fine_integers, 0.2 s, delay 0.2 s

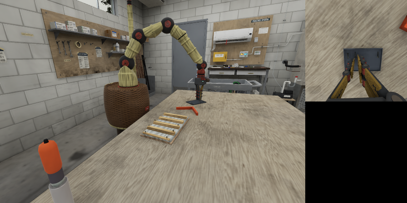R 590 261 801, 0 0 -100, -65 -76 0, 11. Base. Camera 716 -967 1141, -41 86 -29, 91 42 -3
58980,26126,80135,29469,-10794,-55,1113,0,0,0

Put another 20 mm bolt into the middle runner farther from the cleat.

59025,26151,79365,29506,-10662,-60,1135,-8,-19,-2
